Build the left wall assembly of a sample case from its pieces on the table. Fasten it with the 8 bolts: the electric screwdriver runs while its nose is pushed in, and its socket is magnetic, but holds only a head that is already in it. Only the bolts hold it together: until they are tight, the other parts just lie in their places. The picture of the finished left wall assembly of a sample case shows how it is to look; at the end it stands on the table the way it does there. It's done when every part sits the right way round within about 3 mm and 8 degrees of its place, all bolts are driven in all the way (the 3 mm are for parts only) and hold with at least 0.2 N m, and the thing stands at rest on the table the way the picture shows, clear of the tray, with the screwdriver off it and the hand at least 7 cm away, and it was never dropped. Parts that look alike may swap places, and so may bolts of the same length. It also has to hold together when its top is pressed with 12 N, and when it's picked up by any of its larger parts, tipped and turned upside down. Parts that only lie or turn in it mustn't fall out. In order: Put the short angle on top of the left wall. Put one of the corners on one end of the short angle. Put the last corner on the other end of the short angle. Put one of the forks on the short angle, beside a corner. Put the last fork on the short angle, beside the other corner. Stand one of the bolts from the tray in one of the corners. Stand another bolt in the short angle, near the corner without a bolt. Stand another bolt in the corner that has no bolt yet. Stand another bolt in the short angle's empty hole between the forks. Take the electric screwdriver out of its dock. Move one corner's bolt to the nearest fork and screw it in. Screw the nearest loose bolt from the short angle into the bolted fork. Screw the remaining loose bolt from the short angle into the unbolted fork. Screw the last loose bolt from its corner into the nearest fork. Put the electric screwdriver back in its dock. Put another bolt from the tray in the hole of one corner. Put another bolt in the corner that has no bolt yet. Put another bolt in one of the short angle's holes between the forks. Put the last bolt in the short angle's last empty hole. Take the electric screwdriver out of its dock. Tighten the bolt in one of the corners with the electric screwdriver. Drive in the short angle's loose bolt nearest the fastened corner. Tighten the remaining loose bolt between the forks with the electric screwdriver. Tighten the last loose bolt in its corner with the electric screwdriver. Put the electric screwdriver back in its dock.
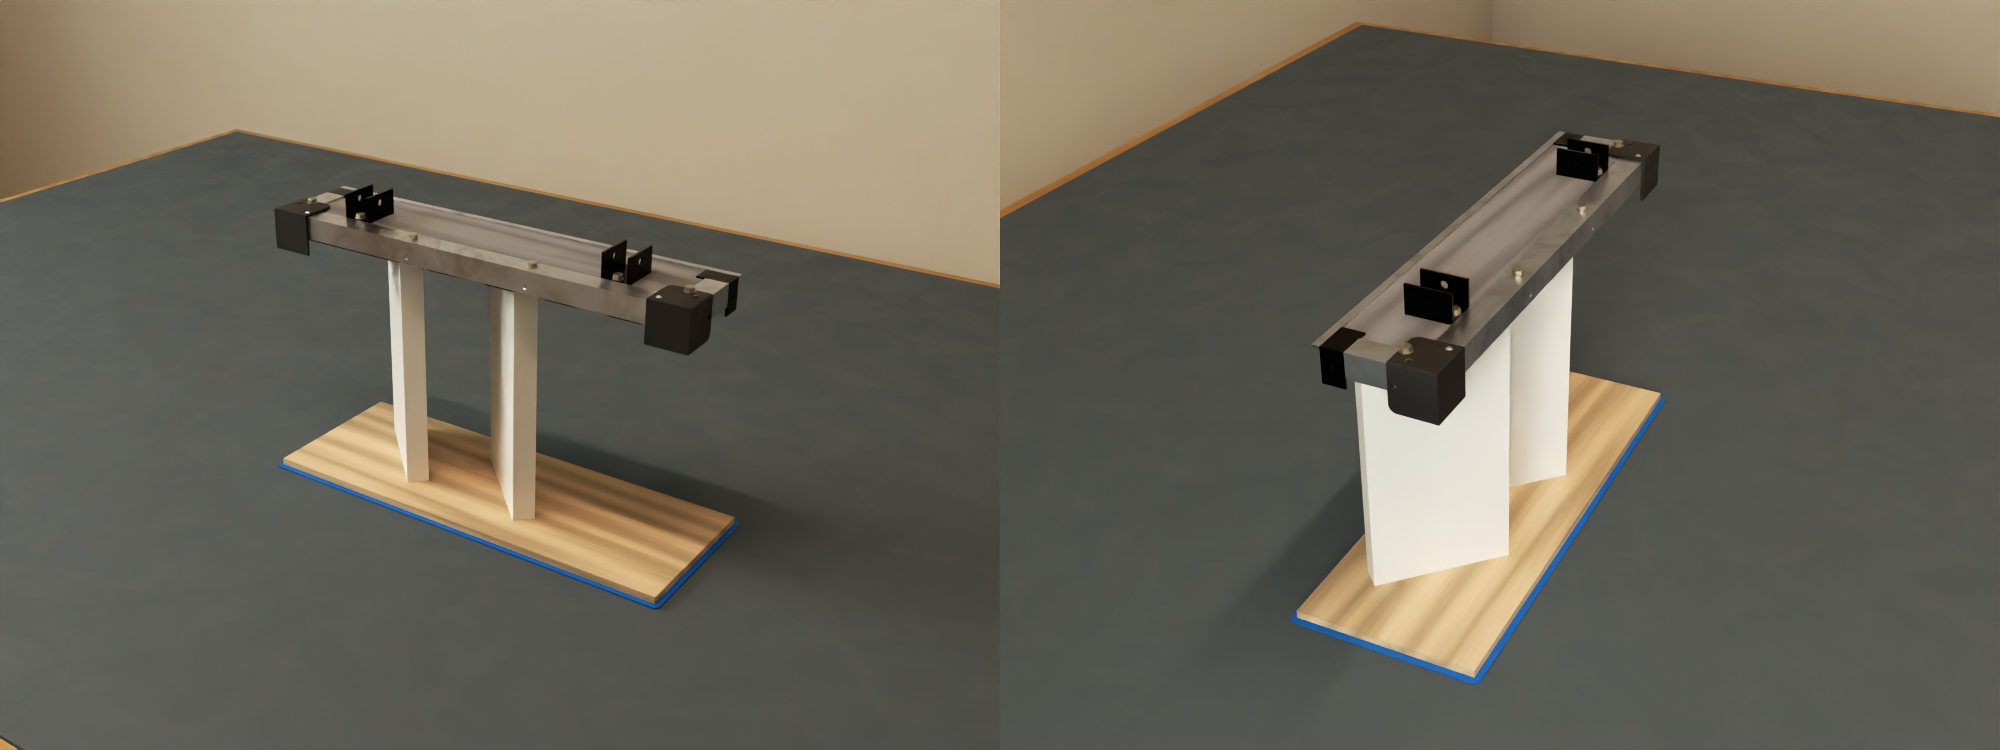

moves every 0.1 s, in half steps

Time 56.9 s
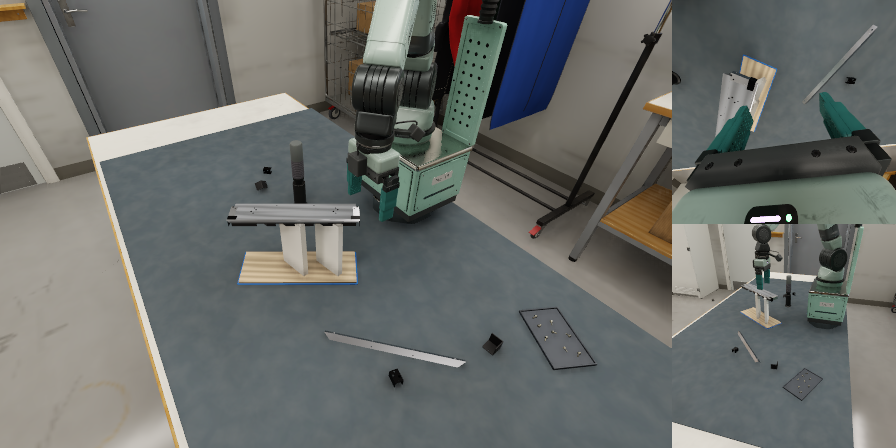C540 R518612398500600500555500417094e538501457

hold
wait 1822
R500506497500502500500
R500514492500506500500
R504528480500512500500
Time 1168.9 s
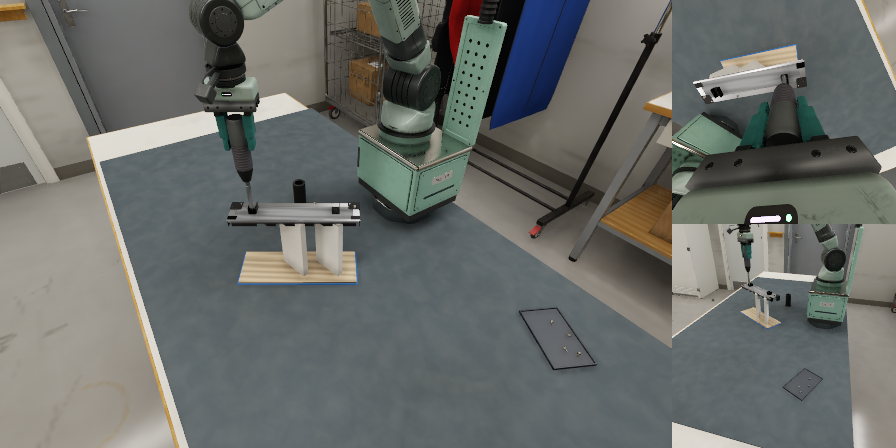C540 R452590417500600500400500499037e518506459

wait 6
R500498500
R501502501
R500504503
R500506503
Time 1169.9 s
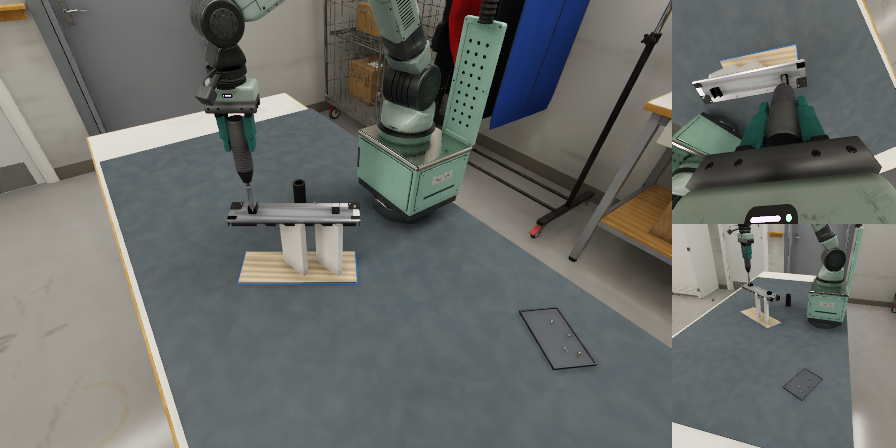C540 R452591417500600500400500499037e518506459

R500506500
R500506500
R501504499
R500504500
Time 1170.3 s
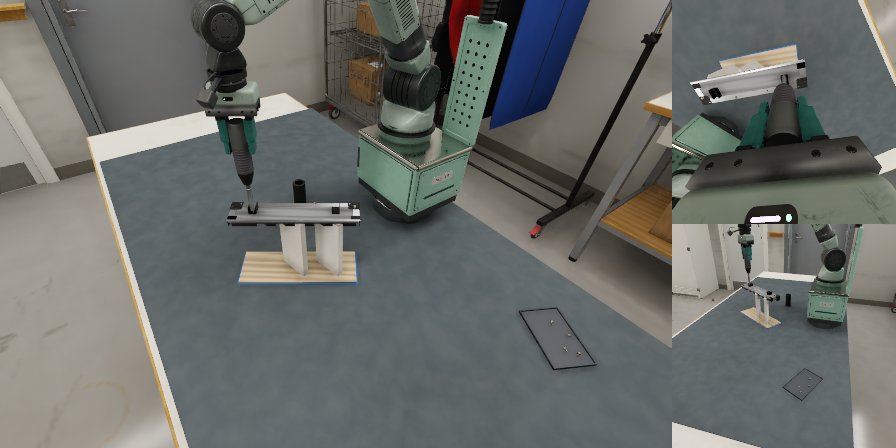C540 R452592417500600500400500499037e517506459

R500506500
R500508500
R500510500
R500512500
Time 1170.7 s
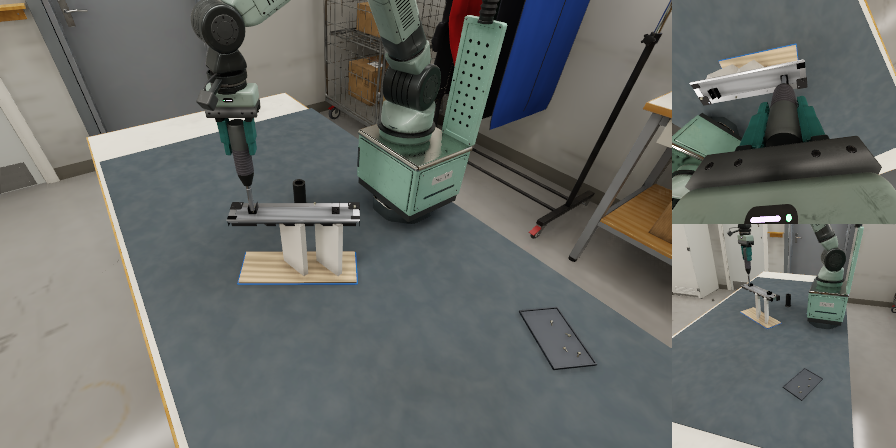C540 R452593417500600500400500499037e517506458

R500514500
R500508500
R500508500
R500508500
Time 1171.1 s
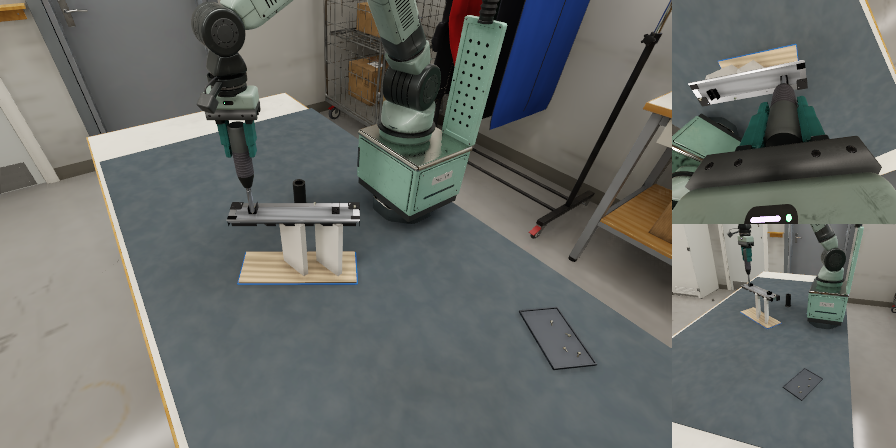C540 R452594417500600500400500499037e517507458

hold
R500508500
hold
R500510500
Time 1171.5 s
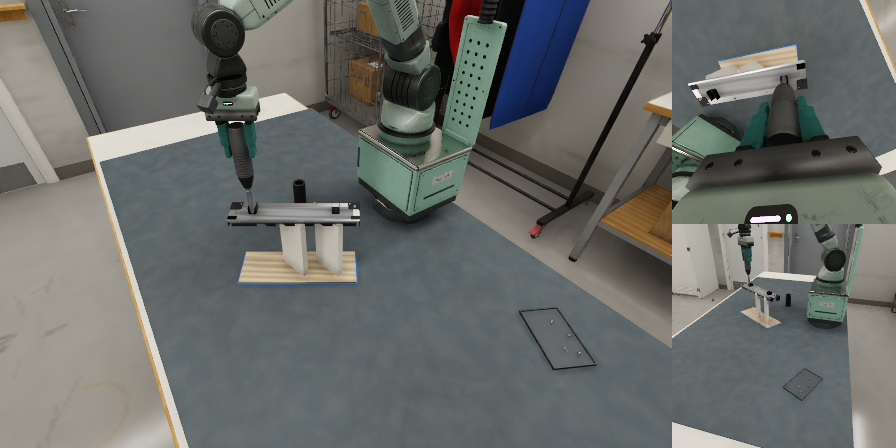C540 R452594417501600500400501499037e517507458

R501508501
hold
hold
hold
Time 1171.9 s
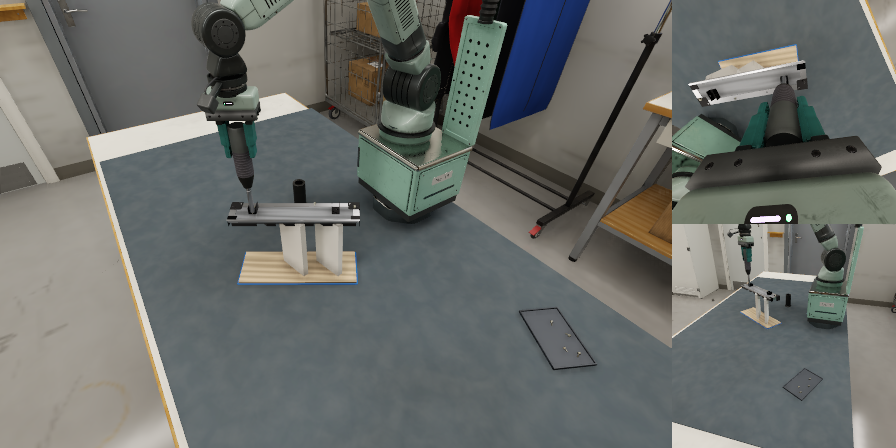C540 R452594417501600500400501499037e517507458

hold
hold
R501510501
hold
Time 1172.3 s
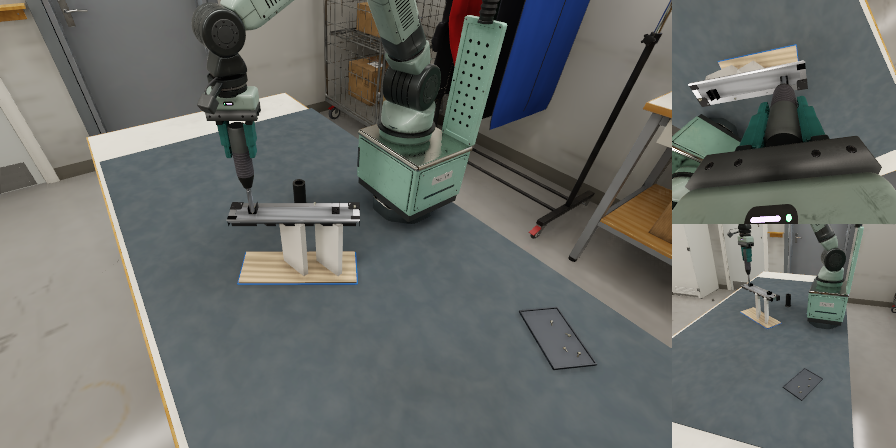C540 R452594417500600500400500499037e517507458

hold
hold
hold
R501512501
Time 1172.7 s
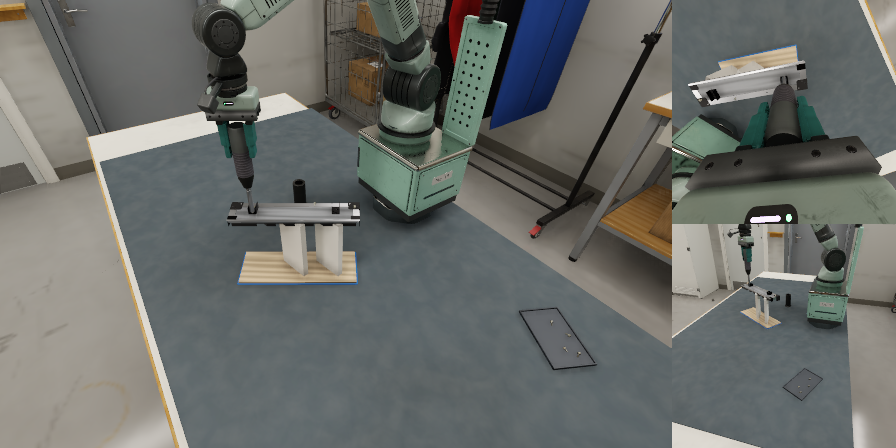C540 R452594417500600499400500499037e517507458

hold
R503512500
R500498500500500500500
hold
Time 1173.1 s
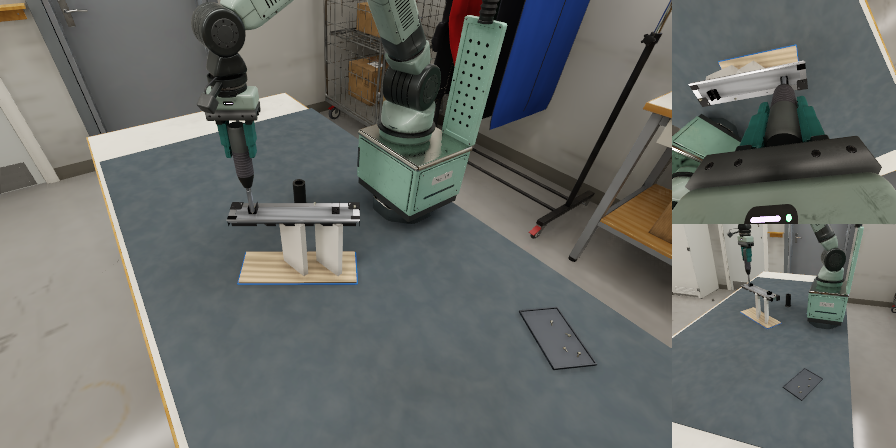C540 R452594417501600499400501499037e517507458

hold
hold
hold
hold
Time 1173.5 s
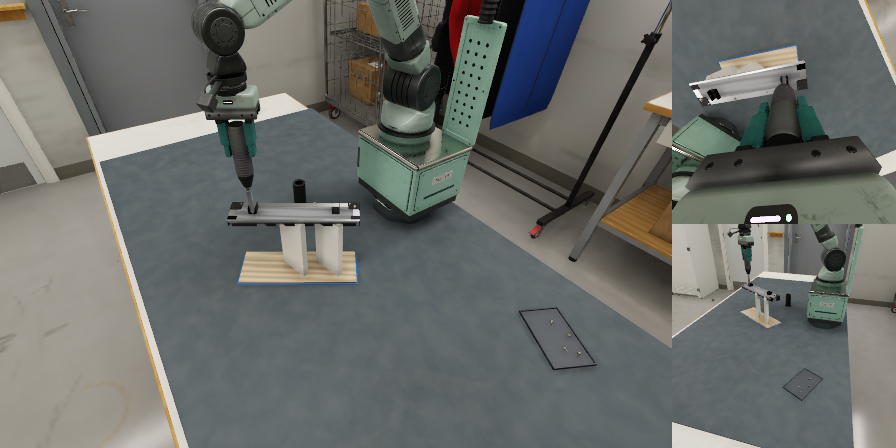C540 R452594417501600499400501499037e517507458

hold
hold
hold
hold
hold
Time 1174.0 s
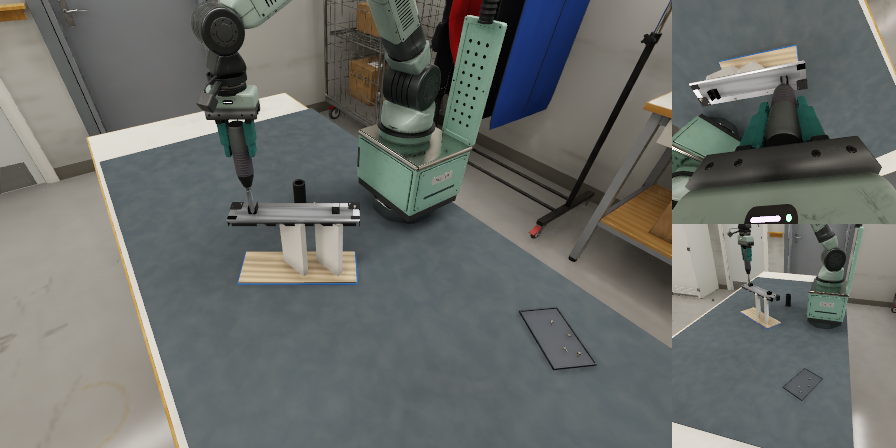C540 R452594417501600499400501499037e517507458

hold
hold
hold
hold
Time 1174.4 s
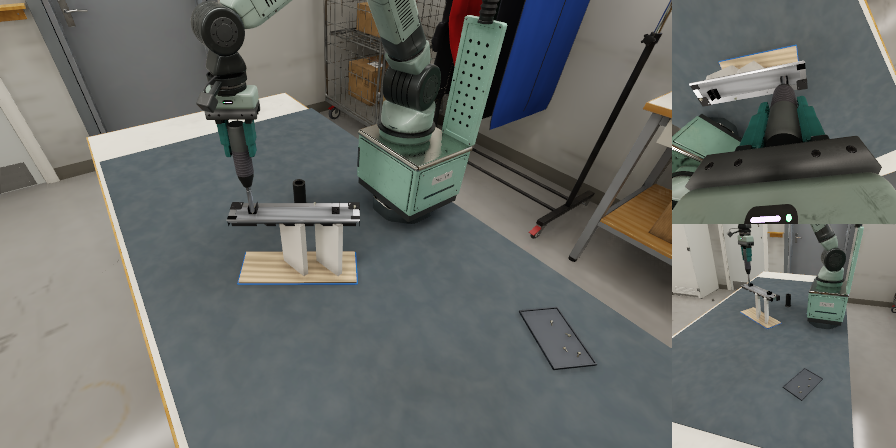C540 R452594417501600499400501499037e517507458

hold
hold
hold
hold
hold
